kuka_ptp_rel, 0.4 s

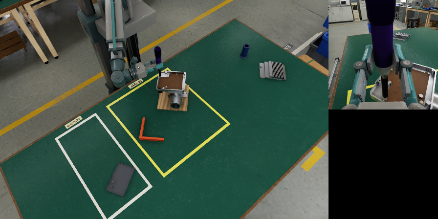R joints 33 74 26 26 89 -108 74, 523 -46 239, 25 97 7, 97 -25 0, 29. Torso joints 635. Base. Camera 1283 -552 1185, -45 31 -84, 62 78 -5

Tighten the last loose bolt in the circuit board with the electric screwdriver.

PTP_REL {A1 0.05, A2 -0.28, A3 0.5, A4 0.5, A5 -0.12, A6 -0.04, A7 -0.28}
GRIP(0.0)
